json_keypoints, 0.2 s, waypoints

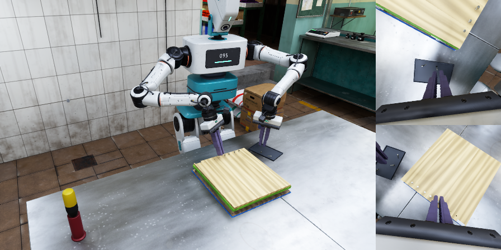R 480 -170 838, 31 20 -93, 55 -83 0, 6. L 456 86 816, -11 6 -99, -76 -65 4, 9. Base. Camera 1407 -735 1555, -81 35 -47, 39 92 2
{"right": {"points": [442.4, -194.6, 949.2, 472.3, -159.2, 837.8, 486.8, -180.9, 837.8]}, "left": {"points": [469.7, 79.0, 934.7, 445.4, 76.8, 816.3, 467.6, 95.7, 815.0]}, "base": [0.0, 0.0, 0.000]}

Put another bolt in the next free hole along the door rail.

{"right": {"points": [442.5, -194.6, 949.4, 472.6, -159.4, 837.9, 486.7, -180.5, 838.0]}, "left": {"points": [468.0, 76.5, 930.2, 443.1, 80.9, 811.9, 464.8, 100.6, 811.8]}}
